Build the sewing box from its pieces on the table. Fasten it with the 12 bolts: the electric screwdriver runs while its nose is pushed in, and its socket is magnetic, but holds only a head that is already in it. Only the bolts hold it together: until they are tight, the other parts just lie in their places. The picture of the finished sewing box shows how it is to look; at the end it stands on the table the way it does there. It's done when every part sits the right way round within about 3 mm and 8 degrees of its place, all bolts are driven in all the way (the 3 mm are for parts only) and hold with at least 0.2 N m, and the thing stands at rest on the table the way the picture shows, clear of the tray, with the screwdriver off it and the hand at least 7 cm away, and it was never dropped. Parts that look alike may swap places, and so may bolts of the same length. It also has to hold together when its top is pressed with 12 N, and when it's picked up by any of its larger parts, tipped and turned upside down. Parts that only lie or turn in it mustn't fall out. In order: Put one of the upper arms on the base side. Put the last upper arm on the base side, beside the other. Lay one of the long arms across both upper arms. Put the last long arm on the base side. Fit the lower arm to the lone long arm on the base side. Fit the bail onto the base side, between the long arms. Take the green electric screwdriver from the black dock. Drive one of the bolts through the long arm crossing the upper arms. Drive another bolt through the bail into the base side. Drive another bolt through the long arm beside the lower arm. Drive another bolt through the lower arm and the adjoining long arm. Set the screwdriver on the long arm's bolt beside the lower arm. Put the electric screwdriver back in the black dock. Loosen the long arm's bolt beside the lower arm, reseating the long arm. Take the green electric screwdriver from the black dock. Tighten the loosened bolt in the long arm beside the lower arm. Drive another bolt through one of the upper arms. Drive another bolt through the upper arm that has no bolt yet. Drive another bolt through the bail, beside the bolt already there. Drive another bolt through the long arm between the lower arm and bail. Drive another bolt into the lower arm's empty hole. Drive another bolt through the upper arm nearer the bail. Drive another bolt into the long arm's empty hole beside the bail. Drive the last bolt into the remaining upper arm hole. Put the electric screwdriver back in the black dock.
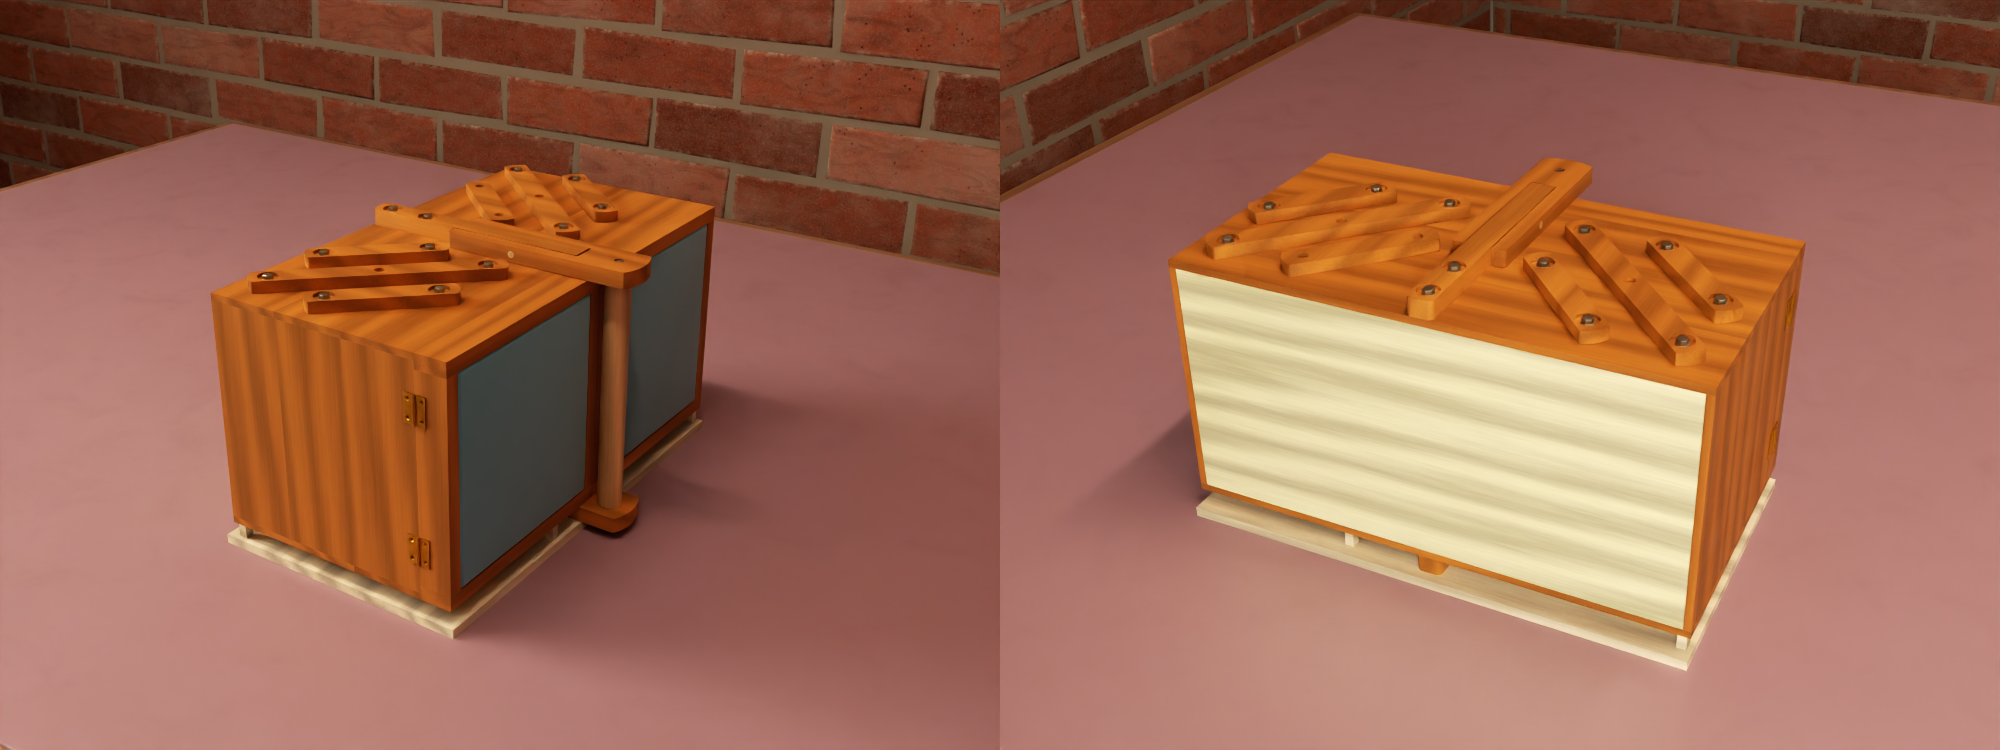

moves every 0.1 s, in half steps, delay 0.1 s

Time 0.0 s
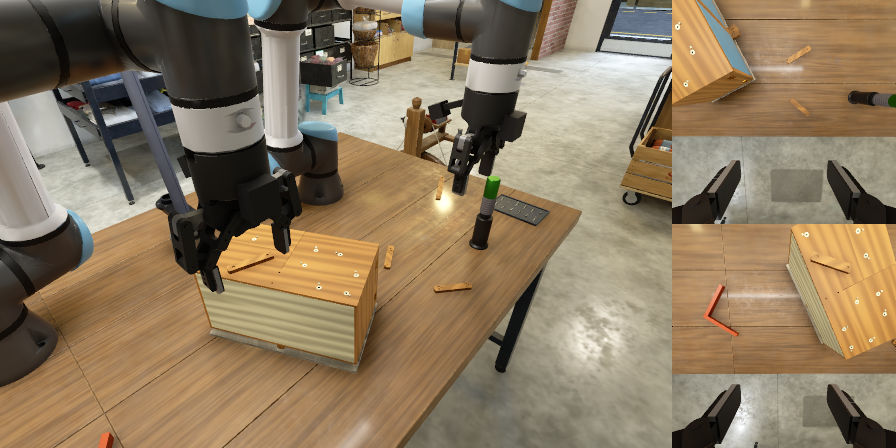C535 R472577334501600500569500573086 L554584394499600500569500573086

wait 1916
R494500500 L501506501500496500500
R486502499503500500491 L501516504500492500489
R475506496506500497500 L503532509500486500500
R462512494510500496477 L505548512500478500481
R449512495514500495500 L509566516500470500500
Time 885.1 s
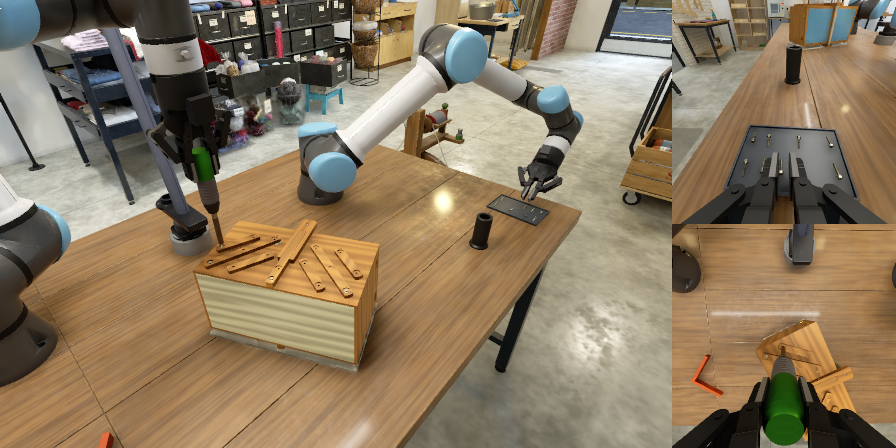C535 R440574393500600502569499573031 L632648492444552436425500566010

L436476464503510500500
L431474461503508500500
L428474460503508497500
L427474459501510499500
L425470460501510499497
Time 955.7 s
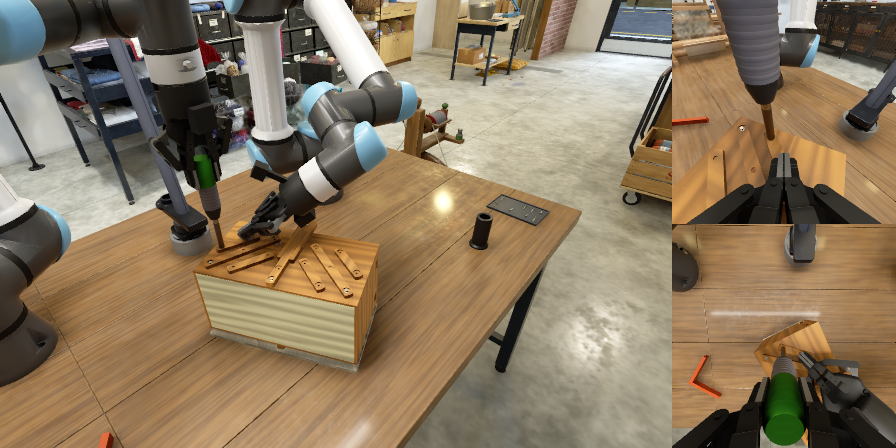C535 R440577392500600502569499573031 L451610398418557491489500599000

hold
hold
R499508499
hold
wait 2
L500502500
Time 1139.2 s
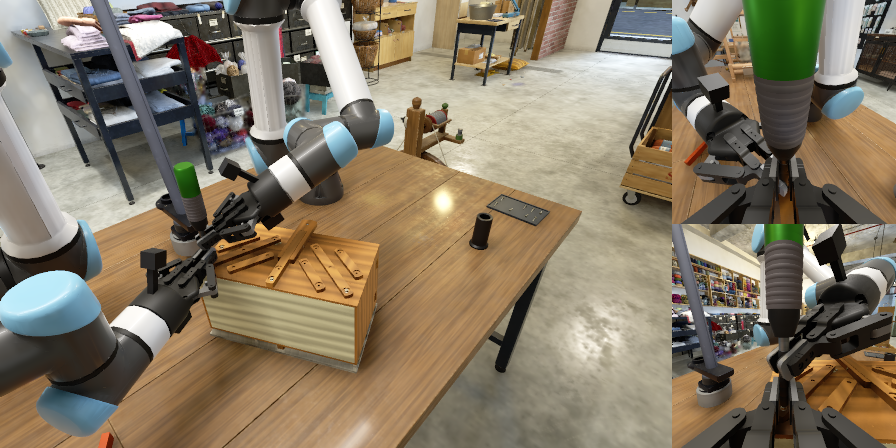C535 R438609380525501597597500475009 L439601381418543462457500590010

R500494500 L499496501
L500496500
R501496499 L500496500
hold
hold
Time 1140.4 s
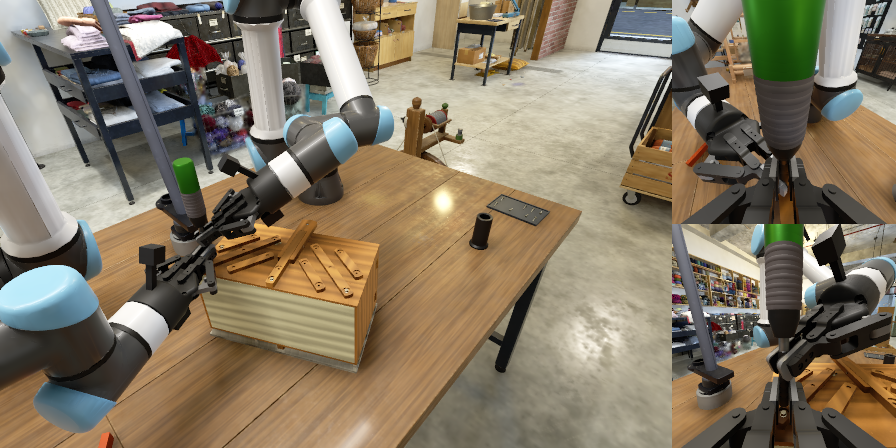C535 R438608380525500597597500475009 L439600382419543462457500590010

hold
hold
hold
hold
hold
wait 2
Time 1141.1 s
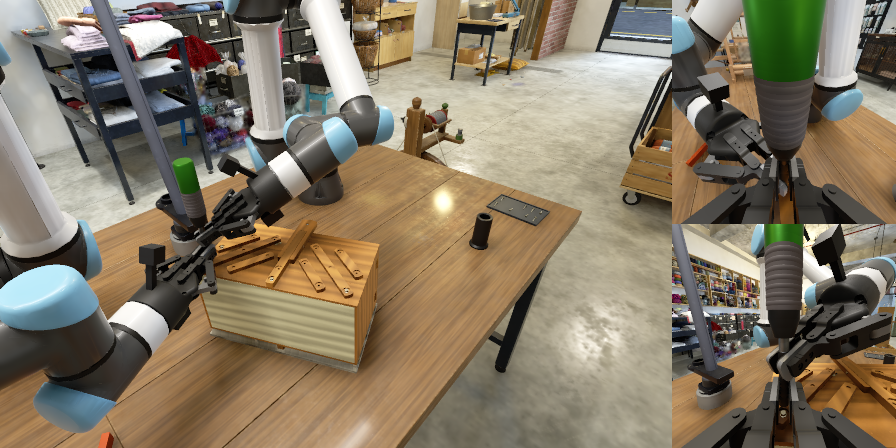C535 R438608380525500597597500475009 L439600381419544462457500590010

hold
hold
hold
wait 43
R500502500
L499502501
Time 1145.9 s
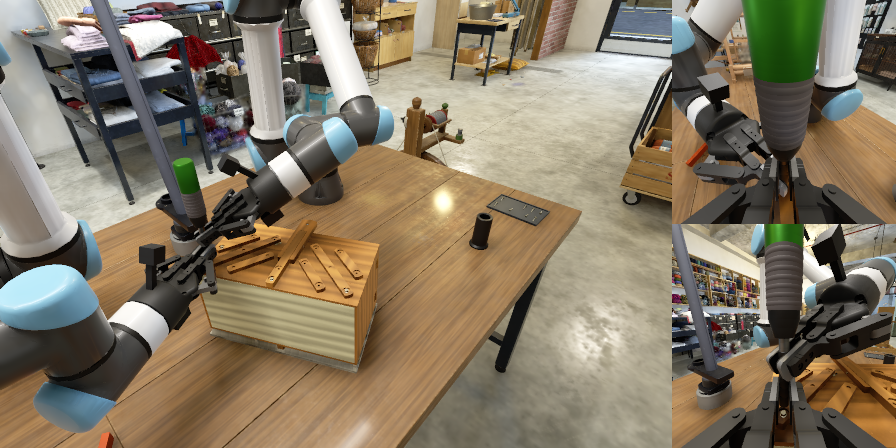C535 R438608380525500597597500475009 L439600381419544462457500590010

R500504497 L499502501
R500506497 L499504501
R500508497 L500506503
R500508497 L500508503
R500508497 L499508501
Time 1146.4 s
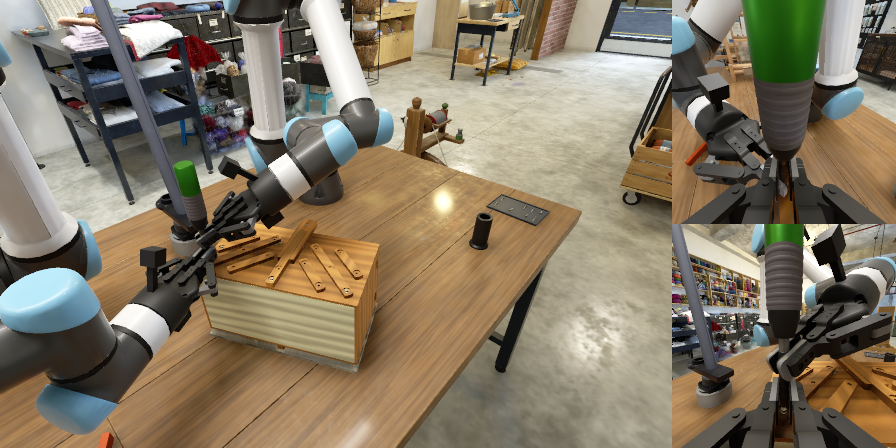C535 R438609380525501597597500475009 L438602382419543461457500590010

R500508497 L500508503
R500508497 L501506501
R500506497 L501504501
L501504501
hold
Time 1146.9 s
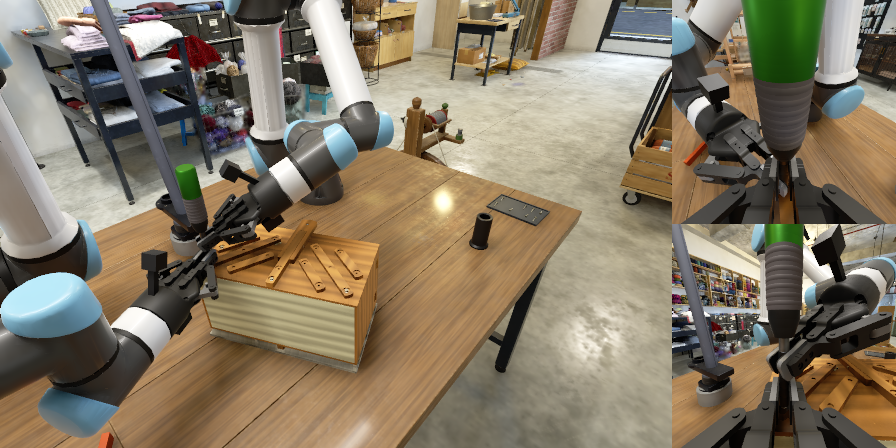C535 R438610380525500597597500475009 L438603382418543462457500590010

hold
hold
hold
hold
hold
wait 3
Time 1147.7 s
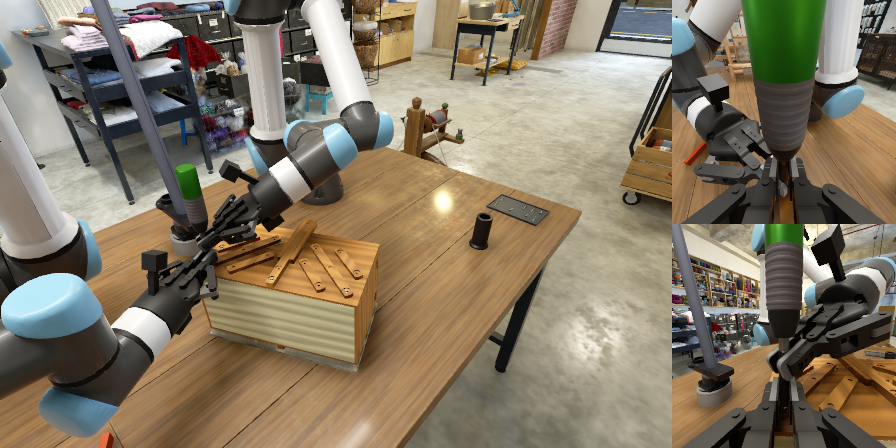C535 R438610380525500597597501475009 L438603382418543461457500590010

R500506497499498499500 L500504500501498501500
R500506497499496499500 L500504500501496501500
R500504497499492499500 L500504500500492500500
R501504499499490499500 L500504500500490500500
R501504499499486499500 L500504503500486500500
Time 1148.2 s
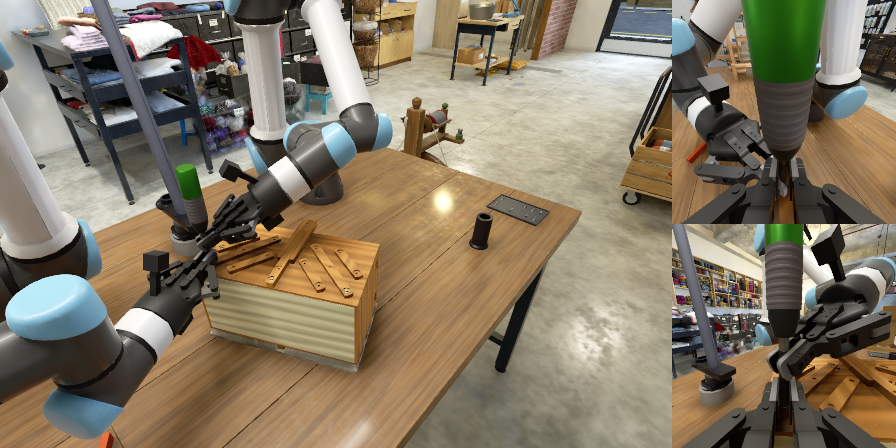C535 R438610380522500598598501478009 L438603382420543459454500589010

R501504499499484499500 L499504501501484501500
R501504499499484499500 L499504501501484501500
R501504499501482499500 L500504500501484501500
R501504499501480499500 L499506501501482501500
R501504499499480499500 L499506501501480501500
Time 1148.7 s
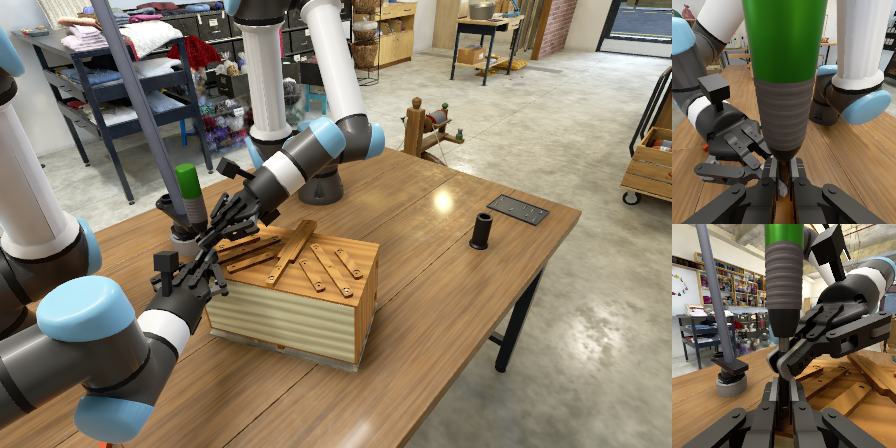C535 R438610380507500600600500493009 L438603382427543447441500581010

R501504499499480499500 L499506501501480501500
R501504499500480500500 L499506501503482500500
R501504499501482499500 L499506501503482500500
R501506499500484500500 L500506503501484501500
R501504499500484500500 L499506501501484501500
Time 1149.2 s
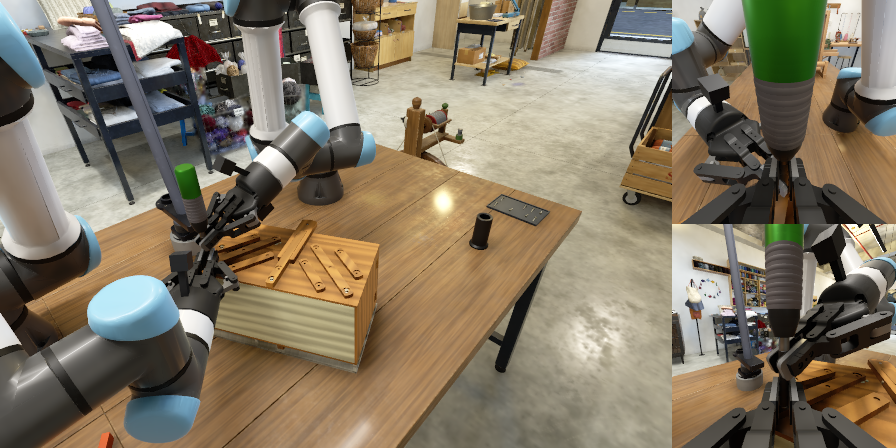C535 R438610380486500599599500514009 L438603382440543433426500567010

R501504499501484499500 L500506500503486500500
R501504499501488499500 L500506500503488500500
R501504499500490500500 L500506503501490501500
L499506501501494501500
R501504499499496499500
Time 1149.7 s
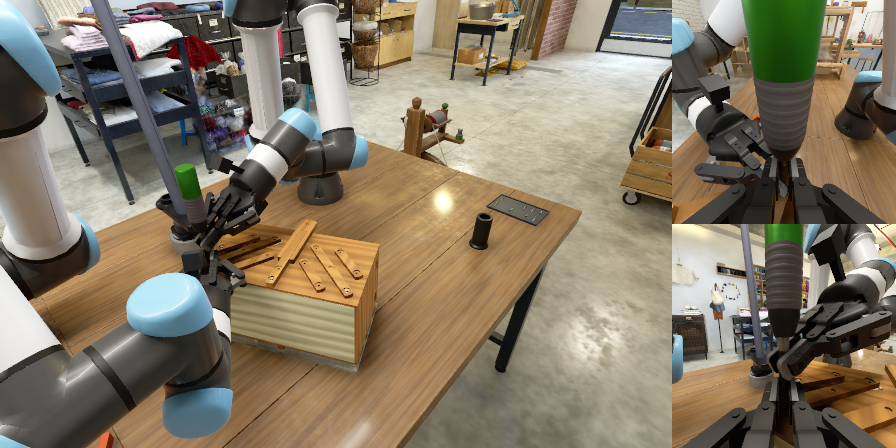C535 R438610380475500597597500525009 L438603382447543427419500558010

hold
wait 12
L499504501
R500502500
R500500500 L499500501
R501496499 L499498501
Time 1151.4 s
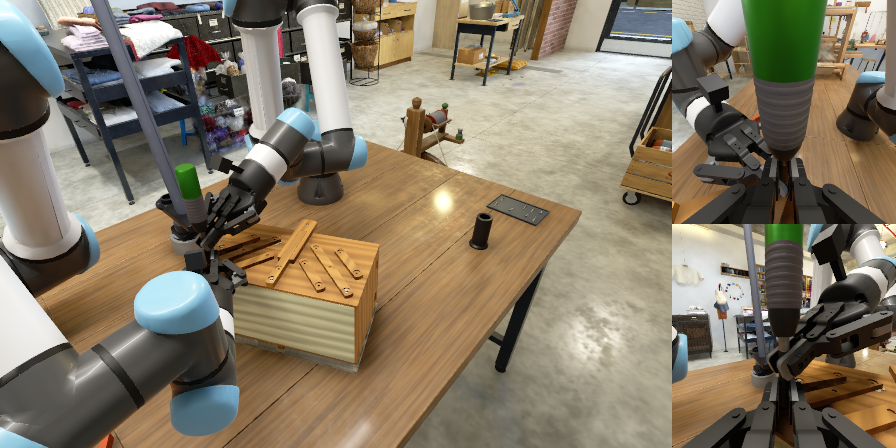C535 R438611380473500596596500527009 L438603382448543426418500557010

R501494499 L499494501501500501500
R501492499 L499492501
R501490499 L499492501
R501490499 L499492501
R501492499 L499494501
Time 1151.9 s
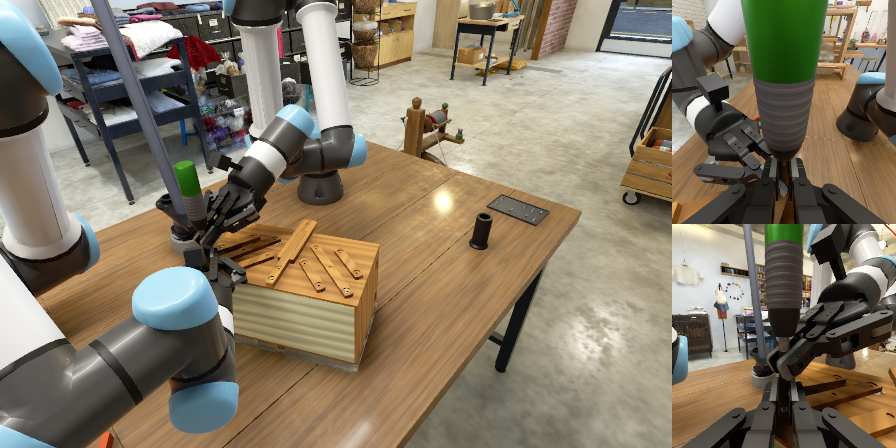C535 R438609380473501596596501527009 L438601382449544426418500557010

R501494499501500499500
L500498500
R501496499
hold
hold
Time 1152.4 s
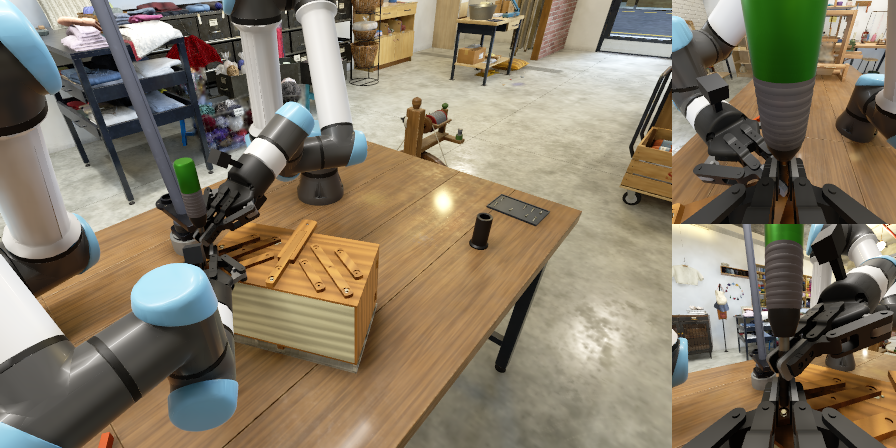C535 R438608380473501596596500527009 L438600382448544426418500557010

L499502501
hold
hold
hold
hold
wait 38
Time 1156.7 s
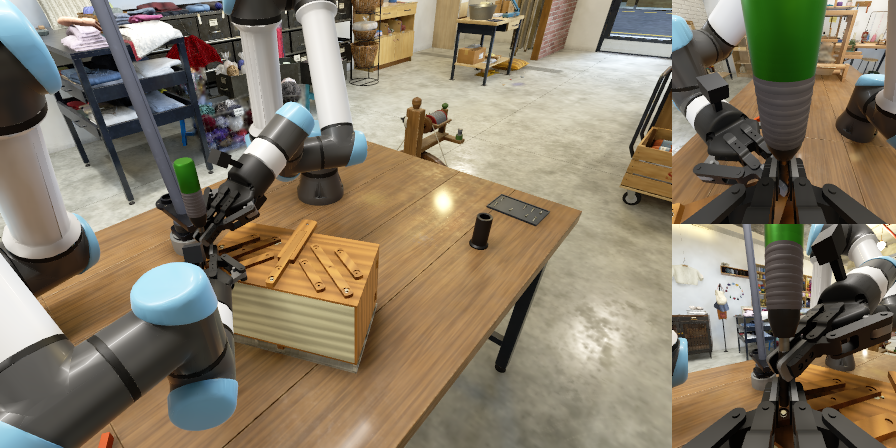C535 R438608381473501596596500527009 L438600382448544426418500557010

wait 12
R501500499501502499500
R501500499501506499500 L500500500500506500500
R500498497500514500500 L500500500500514500500
R500498497500522500500 L500500500501522501500
R499498499500528500500 L499500501501528501500
R499500499499532499500 L499500501500532500500
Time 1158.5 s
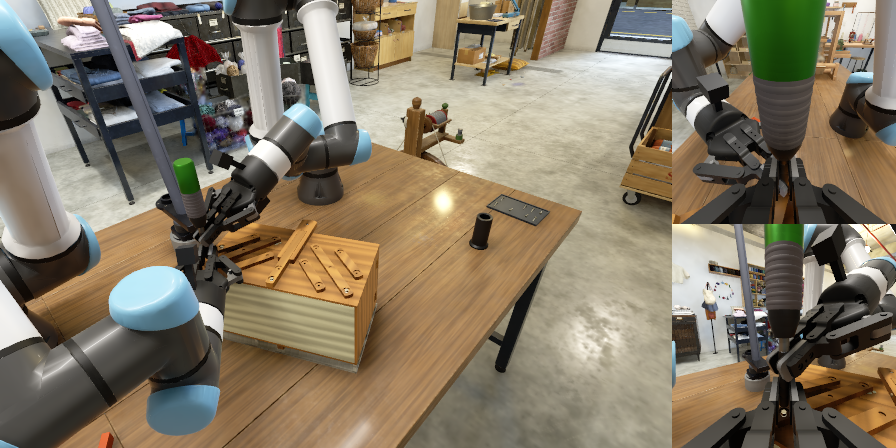C535 R438608380483500599599500517010 L438600382441544432424500565010

R501498499499534499500 L500500500500534500500
R501498499499534499500 L500498500500534500500
R500498500499532499500 L499498501501532499500
R500498500499530499500 L499498501501528499500
R500500500499524499500 L499500501503524500500
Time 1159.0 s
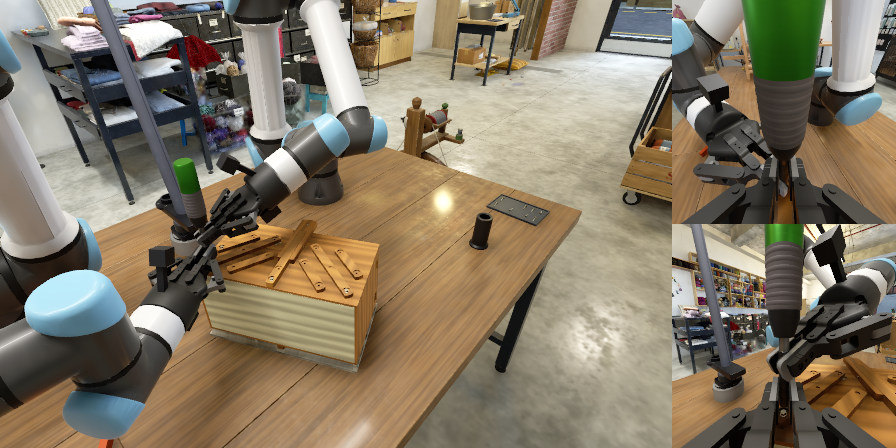C535 R438608380515500599599500485009 L438600381422543454449500586010

R501500499499516501500 L499500501503516500500
R501500499499510501500 L500498500500510500500
hold
hold
hold
